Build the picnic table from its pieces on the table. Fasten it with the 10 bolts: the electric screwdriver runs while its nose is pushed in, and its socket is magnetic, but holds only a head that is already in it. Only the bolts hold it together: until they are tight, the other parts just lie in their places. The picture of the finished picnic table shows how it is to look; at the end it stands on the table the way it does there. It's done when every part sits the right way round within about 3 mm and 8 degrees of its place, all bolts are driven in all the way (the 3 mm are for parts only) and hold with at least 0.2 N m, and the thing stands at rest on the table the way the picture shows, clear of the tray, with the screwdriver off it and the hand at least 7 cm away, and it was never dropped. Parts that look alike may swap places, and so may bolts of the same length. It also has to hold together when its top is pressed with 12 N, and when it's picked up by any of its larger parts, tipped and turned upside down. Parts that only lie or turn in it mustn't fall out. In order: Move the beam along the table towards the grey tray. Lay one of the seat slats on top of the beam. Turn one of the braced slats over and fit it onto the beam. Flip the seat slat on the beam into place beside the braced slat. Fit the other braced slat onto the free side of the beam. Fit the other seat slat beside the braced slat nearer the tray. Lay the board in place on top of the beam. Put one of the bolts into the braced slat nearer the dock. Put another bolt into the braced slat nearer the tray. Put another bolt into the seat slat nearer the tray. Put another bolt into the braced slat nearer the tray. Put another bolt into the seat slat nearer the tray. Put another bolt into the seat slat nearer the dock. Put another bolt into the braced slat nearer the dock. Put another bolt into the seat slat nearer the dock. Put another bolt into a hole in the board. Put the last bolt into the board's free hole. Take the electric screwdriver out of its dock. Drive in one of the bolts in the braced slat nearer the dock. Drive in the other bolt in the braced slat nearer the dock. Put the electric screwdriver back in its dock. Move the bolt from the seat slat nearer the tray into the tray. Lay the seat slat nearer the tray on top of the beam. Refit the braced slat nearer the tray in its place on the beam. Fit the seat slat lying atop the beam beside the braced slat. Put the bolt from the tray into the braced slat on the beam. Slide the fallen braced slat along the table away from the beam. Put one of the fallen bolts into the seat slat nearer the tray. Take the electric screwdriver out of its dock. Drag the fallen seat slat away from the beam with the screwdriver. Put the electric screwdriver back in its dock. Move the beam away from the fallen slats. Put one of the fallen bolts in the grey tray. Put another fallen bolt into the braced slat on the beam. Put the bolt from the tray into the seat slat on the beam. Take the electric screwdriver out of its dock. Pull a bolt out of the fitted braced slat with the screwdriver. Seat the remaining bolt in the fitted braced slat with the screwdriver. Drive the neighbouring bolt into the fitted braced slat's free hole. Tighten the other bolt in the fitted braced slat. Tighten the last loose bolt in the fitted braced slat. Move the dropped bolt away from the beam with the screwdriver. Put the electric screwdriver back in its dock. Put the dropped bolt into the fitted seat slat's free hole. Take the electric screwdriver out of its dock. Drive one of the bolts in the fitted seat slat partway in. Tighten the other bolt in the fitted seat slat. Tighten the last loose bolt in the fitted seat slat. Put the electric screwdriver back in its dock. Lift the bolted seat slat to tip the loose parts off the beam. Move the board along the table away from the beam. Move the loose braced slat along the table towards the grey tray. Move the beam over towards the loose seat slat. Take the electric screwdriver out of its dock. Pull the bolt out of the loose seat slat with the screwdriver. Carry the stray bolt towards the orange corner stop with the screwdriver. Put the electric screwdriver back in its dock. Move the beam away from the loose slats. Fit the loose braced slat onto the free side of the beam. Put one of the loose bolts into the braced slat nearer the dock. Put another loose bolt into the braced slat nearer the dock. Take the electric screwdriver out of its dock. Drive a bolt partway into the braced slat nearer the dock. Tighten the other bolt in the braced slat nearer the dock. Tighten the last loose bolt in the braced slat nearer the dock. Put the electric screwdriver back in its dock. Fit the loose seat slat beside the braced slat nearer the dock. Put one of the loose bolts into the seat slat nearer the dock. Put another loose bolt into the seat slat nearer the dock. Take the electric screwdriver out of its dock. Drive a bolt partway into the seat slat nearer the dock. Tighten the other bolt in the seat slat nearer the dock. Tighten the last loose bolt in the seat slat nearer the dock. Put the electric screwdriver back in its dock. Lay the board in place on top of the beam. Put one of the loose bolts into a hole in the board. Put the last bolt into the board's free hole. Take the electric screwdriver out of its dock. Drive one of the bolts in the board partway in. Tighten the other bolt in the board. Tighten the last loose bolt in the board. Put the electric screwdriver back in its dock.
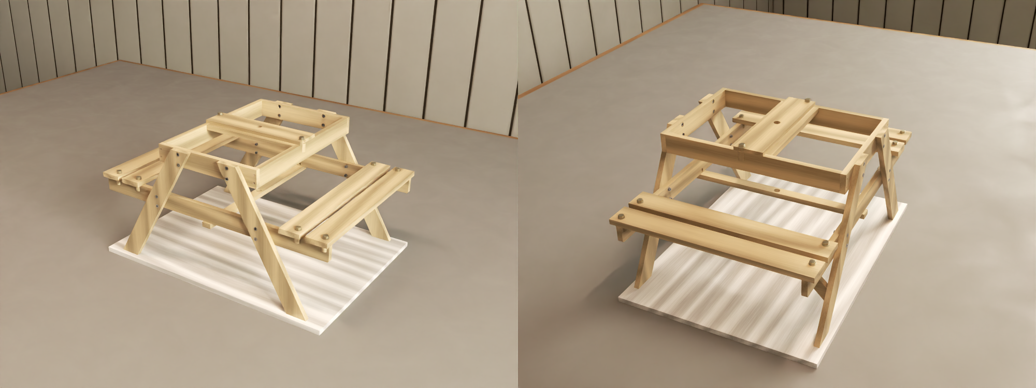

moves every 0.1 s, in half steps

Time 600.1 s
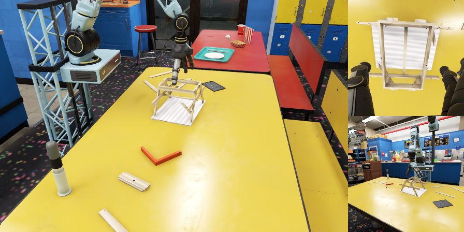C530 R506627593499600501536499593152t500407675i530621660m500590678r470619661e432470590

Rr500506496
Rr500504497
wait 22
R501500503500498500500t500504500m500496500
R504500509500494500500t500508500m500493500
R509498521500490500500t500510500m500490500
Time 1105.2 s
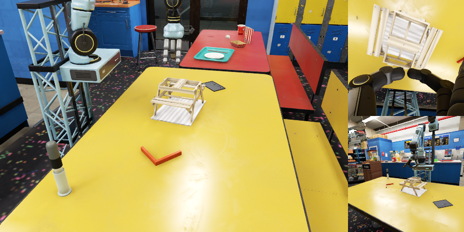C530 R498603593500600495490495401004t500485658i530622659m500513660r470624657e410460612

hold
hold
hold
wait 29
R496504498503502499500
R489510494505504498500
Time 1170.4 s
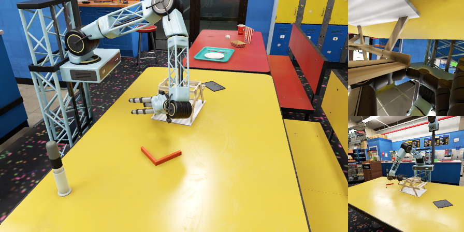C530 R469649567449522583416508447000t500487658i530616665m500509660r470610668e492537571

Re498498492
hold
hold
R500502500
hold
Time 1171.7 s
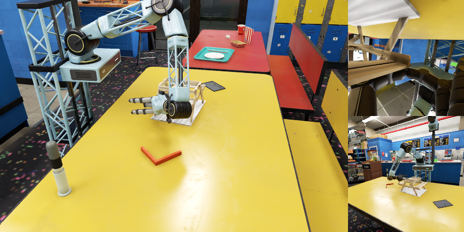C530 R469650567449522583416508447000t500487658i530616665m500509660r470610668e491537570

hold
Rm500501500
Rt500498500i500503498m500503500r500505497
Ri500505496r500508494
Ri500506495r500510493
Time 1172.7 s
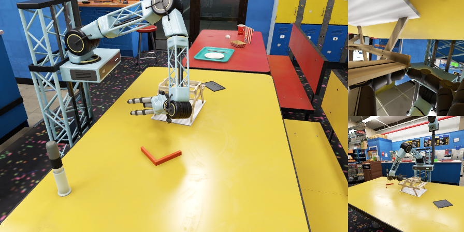C530 R469650567449522583416508447004t500485658i530624657m500512660r470623659e491537570

Rr500503497
hold
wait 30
R500498500
R501492498
R502486496
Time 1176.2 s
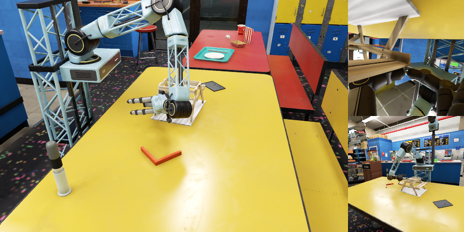C530 R469648567449522583416508447004t500485658i530624657m500512660r470624657e491536570

R503484495
R506480497501500498500
R513466500506494494500
R520450509508488489500
R531436526511478479500
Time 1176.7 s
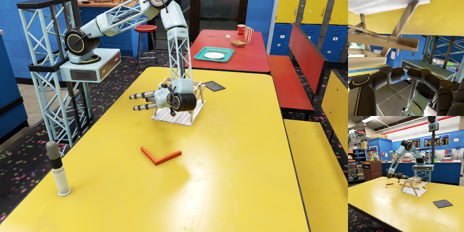C530 R472641567447522582419514443004t500485658i530624657m500512660r470624657e489530572

R539426541516472470500
R542422549522466464500
R541422554524464463500
R544422558527462462500
R545422560527462462500
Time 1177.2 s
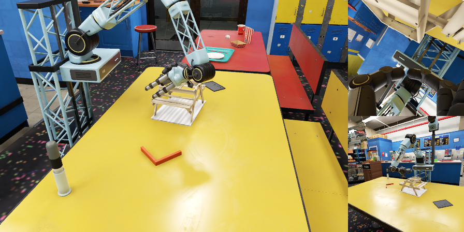C530 R484618582430528565455553428004t500485658i530624657m500512660r470624657e480510584

R544424558530460461500
R545428556531458462500
R546432559533458463500
R546438559534458466500
R544446558534458466500
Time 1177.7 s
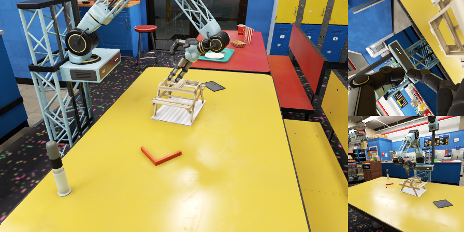C530 R496600597419539544506580441004t500485658i530624657m500512660r470624657e471496592

R543452555534458466500
R541454556535458469500
R541458556536456471500
R542466557536456471500
R542474557536456471500
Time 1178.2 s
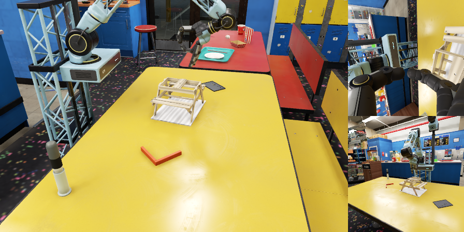C530 R507589612418552525549585481004t500485658i530624657m500512660r470624657e466491598

R539482555536454471500
R540490553537452474500
R541496556537452474500
R538500557537454474500
R536506556534452475500
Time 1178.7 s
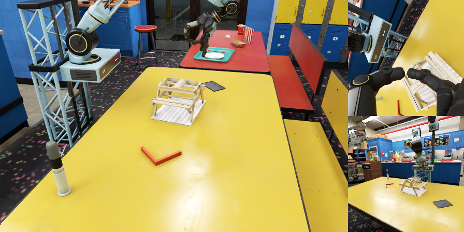C530 R518588627425566510564568536004t500485658i530624657m500512660r470624657e467492602

R535514553534452475500
R537520554533450477500
R537526554533450477500
R537532554533450477500
R536540551532450479500
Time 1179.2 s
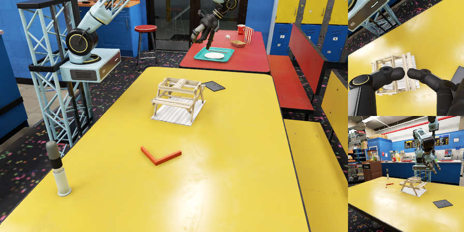C530 R529595641439579499547537580004t500485658i530624657m500512660r470625657e470495605

R537546549530448478500
R538554552530448478500
R537558554530448478500
R537562554528446477500
R535564553527446476500
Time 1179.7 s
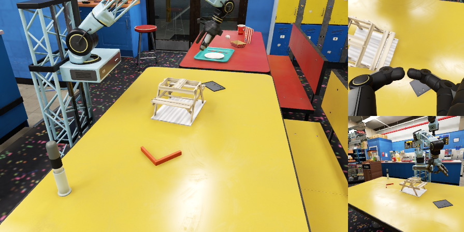C530 R539611655456590496504506600004t500485658i530624657m500512660r470625657e476501608

R533568552526448477500
R535574548526450477500
R537578545524450477500
R536580542521448477500
R535580544521448477500
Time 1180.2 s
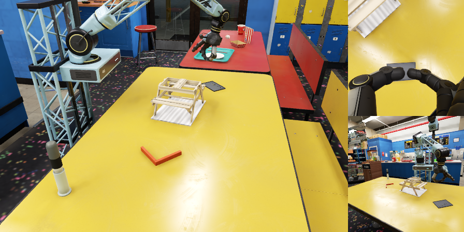C530 R550631668475597500455489589004t500485658i530624657m500512660r470625657e482510609

R535582544521452477500
R532582542519452476500
R529584543518452475500
R529586543518454475500
R531586539515456476500
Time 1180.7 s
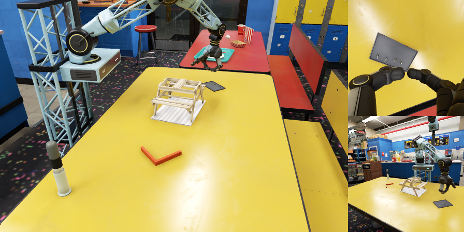C530 R559654681493599509419489557004t500485658i530624657m500512660r470625657e490523609

R529582534514458478500
R522572527512466482500
R517560516509476487500
R507540508506488492500
R501522503503496495500
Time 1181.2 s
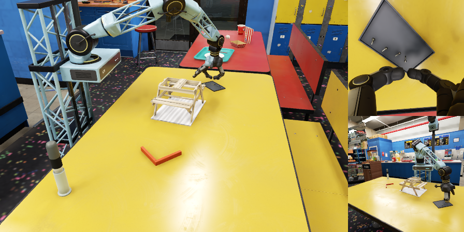C530 R564669687501599516406496535004t500485658i530624657m500512660r470625657e496535608

R498508499
hold
hold
hold
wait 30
R497506496
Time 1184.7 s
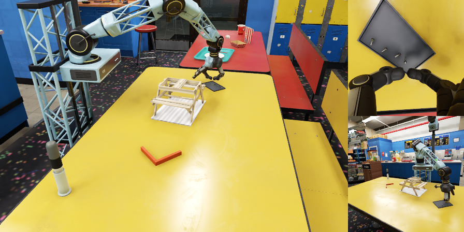C530 R564670686502599516406497535004t500485658i530624657m500512660r470625657e496535608

R497516494502502501500
R498526492
R499528493500502500500
R499522497500502500500
R499516502
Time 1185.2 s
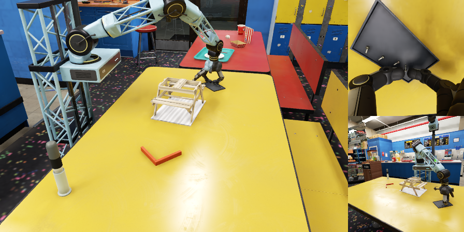C530 R564676685502599517407496537004t500485658i530624657m500512660r470625657e497538608

hold
hold
hold
R500500500
hold
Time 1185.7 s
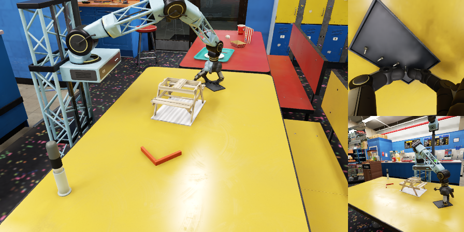C530 R564677685502599517407496537004t500485658i530624657m500512660r470625657e497539608

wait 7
Rt500503500m500497500
Rt500505500m500495500
Rm500495500
Rt500501500m500499500
R500498500t500500499i500498502m500499499r500498502
